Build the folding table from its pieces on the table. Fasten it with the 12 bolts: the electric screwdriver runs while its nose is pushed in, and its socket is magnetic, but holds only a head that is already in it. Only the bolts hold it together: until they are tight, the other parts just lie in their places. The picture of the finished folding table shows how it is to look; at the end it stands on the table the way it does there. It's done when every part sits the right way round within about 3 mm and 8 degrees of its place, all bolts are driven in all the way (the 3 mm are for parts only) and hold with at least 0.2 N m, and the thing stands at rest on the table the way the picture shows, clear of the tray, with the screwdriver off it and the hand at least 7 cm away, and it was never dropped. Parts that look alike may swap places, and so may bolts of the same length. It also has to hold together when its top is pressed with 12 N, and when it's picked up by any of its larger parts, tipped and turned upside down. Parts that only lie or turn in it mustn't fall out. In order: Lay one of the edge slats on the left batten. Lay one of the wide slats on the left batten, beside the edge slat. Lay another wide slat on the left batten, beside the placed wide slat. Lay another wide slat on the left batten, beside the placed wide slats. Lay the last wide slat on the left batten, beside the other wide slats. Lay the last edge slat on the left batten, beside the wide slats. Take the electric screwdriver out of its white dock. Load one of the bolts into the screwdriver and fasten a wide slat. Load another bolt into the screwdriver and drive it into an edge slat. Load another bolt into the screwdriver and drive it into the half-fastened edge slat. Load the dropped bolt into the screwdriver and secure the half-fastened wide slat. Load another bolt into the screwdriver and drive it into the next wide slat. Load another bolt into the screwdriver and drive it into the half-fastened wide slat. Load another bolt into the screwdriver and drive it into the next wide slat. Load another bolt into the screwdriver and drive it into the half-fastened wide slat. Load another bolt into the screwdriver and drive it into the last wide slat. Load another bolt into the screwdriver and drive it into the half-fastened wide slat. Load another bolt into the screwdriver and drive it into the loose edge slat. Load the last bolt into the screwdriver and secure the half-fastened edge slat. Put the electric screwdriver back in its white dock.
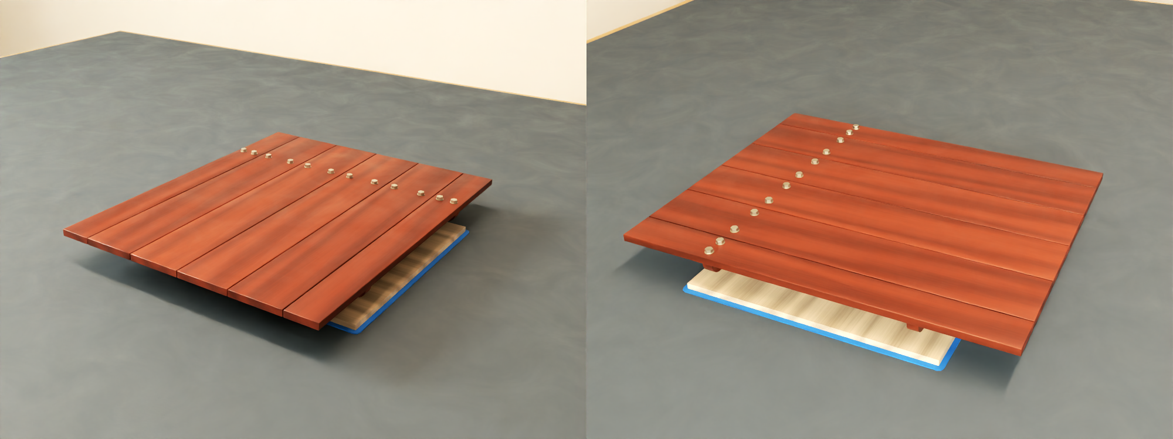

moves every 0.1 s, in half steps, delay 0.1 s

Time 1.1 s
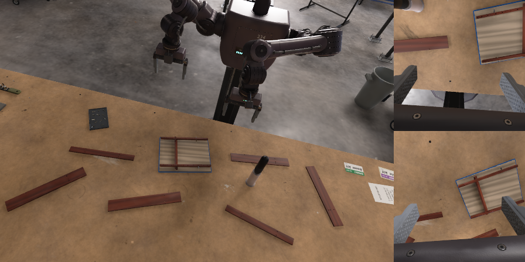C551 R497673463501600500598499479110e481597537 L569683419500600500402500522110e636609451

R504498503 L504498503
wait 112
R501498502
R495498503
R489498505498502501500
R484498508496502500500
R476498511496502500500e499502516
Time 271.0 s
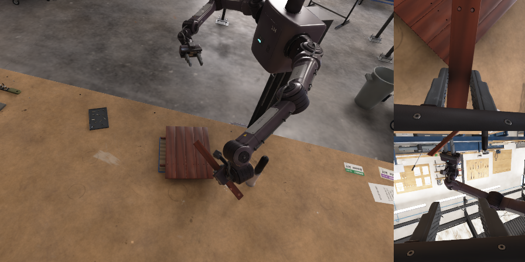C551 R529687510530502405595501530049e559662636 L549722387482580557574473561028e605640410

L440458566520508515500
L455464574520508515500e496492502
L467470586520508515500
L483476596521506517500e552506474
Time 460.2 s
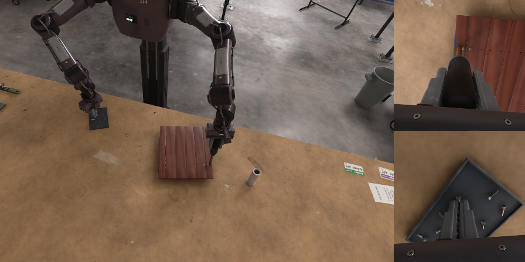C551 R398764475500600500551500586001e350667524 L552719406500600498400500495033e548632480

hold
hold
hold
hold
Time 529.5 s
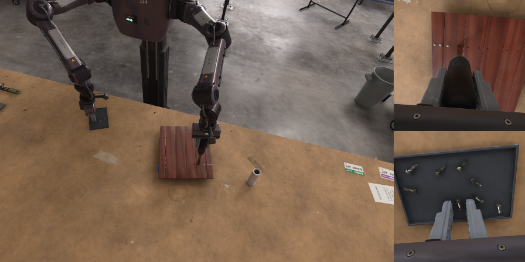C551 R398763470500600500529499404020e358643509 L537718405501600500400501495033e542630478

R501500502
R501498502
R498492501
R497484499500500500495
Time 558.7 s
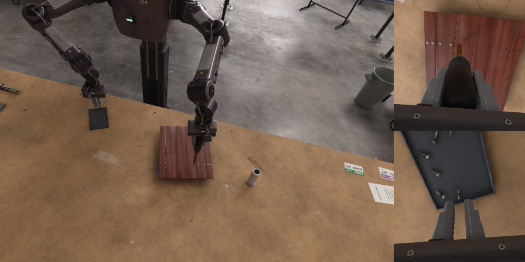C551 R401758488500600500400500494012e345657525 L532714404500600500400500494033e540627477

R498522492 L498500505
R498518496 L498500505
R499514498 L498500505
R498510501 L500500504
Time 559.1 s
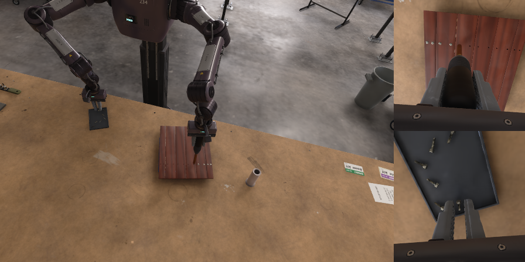C551 R401762486501600500400501495012e346660524 L532715404500600500400500494033e540628477

R499508503
R501504502
R501502502
hold
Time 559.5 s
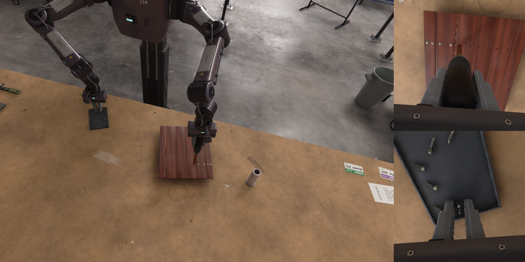C551 R401763486501600500400501495012e346660524 L532715404500600501400500494033e540628477

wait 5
L498498505
L498500505
L498502505
L500502504
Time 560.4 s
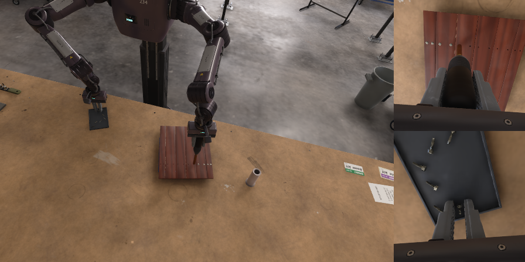C551 R401763486501600500400501495012e346660524 L532716404500600500400500494033e540628477

L500504504
L498506505
L498510505
L500510504
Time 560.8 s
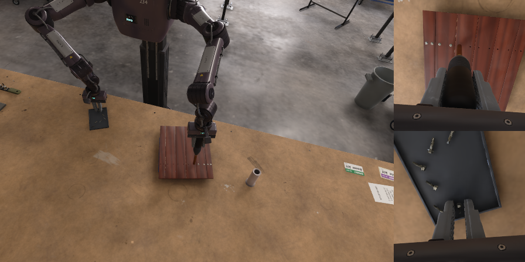C551 R401763486501600500400501495012e346660524 L532717404500600500400500494033e540629477

L500512504
L500512504
R500498500500502500497 L500512504
R500498500500502500507
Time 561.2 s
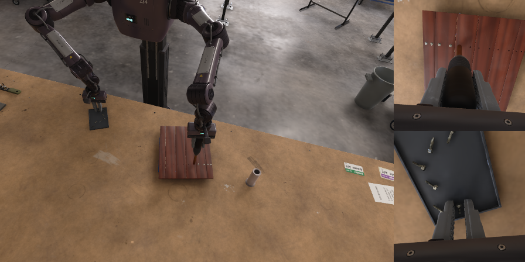C551 R401763486501600500400501496012e346660524 L532717404500600500400500494033e540630476

L499512503
hold
hold
hold
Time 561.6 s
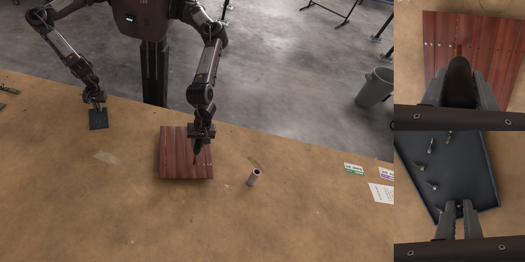C551 R401763486501600500400501496009e346660524 L532718404500600501400500494033e539630476

hold
hold
R501500502500500500497
hold
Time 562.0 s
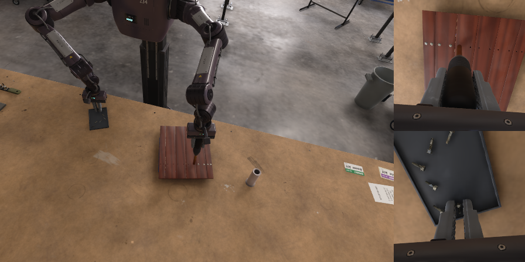C551 R401763486501600500400501496009e346660524 L532718404500600501400500494033e539630476

hold
R500498500
hold
L501510506
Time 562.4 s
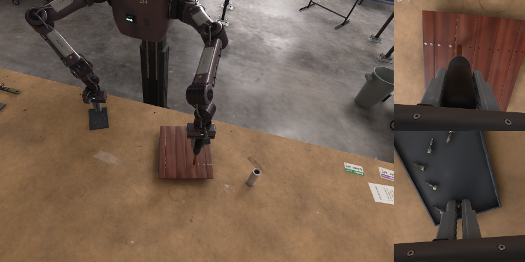C551 R401763486501600500400501496006e346660524 L532718404500600501400500494033e539630476

hold
hold
L500510504
R501496502 L500510504
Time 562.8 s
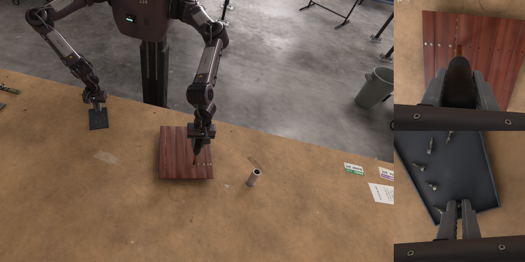C551 R401763486501600500400501496006e346660524 L532718404500600500400500494033e540630476

R501494502
R501494497
R500496491
R500498487
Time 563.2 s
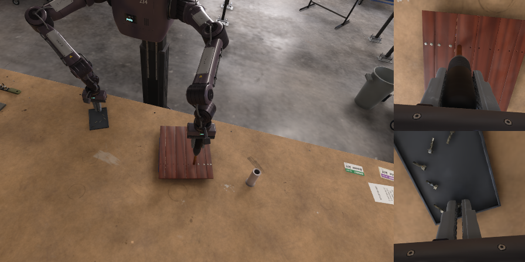C551 R401762485501600500400501496006e347660524 L532718404500600500400500494033e540630476

R500500487 L500510504
R499502489
R501502493500498500507
R501502497
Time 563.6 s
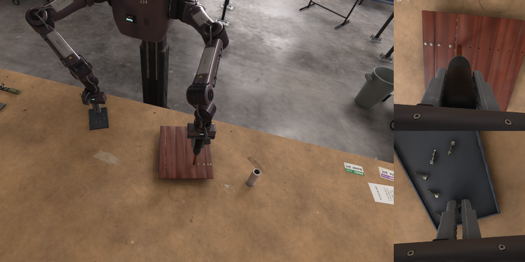C551 R401763483501600500400501496006e348660522 L532718404500600500400500494033e539630476

hold
hold
hold
hold
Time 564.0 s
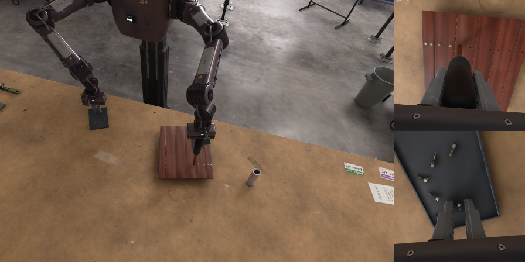C551 R401763482501600500400501495013e348660522 L532718404500600500400500494033e539630476

hold
R501496502
R501492502498500501495 L500508504
R500480504
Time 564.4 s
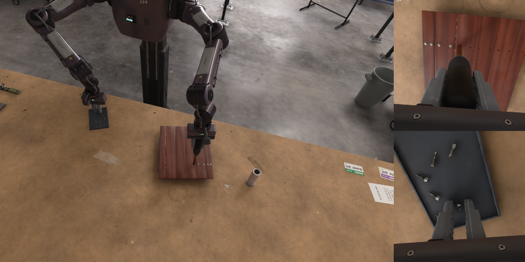C551 R401763482501600500400501495013e348660522 L532718404500600500400500494033e539630476

R500468513
R501470515500502500504
R500478513
R500488509 L500508504
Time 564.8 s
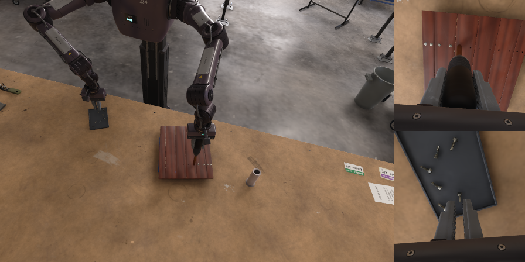C551 R401757485501600499400501496007e345657524 L532719404500600500400500494033e540630476

hold
hold
hold
hold
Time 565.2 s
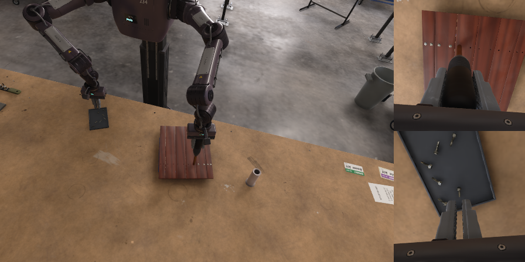C551 R401756485501600499400500496007e345657524 L532719404500600500400500494033e539630476

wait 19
R500502500 L500504504
R498508501 L500498504
R498516501 L500486504
R500522500 L501476506
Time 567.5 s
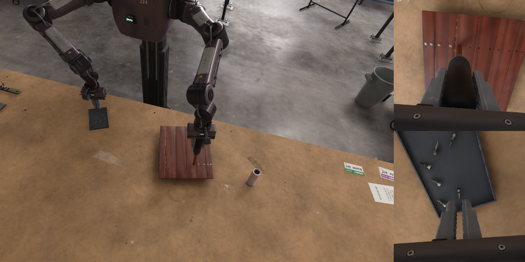C551 R401758485501600499400501496007e345658524 L532717404500600501400500494033e540629476

R499522503 L500462504
R498520505 L498454505e490478498
R497516504 L496464506
R499512503 L498476505
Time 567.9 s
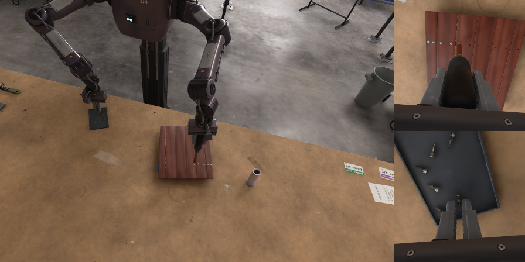C551 R401763485500600499400500496007e347660524 L532710404500600500400500494033e540625477

R499508503
R498504501
L498496505
hold
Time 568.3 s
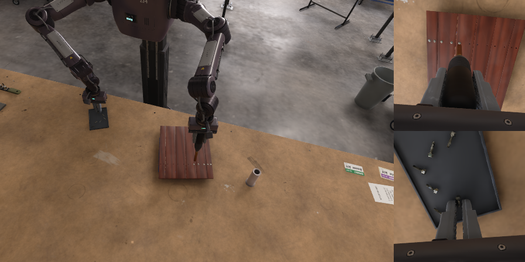C551 R401764485500600500400500496007e347660524 L533709404500600500400500494033e540625477

hold
R498502501500500500503
R498502501500500500503
R498502501499500498503
R498502501499500498503
